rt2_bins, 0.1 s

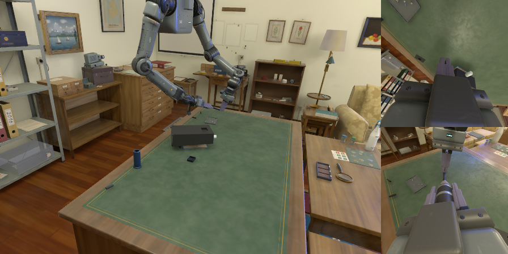R 251 72 235, 52 77 -37, 85 -50 16, 37. L 332 190 189, -26 -14 -95, 80 -59 -13, 2. Base. Camera 742 -1447 750, -34 85 -40, 92 39 5

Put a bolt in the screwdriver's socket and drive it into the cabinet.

0 128 128 128 128 128 128 181 128 128 128 128 128 127 254 128 128 128
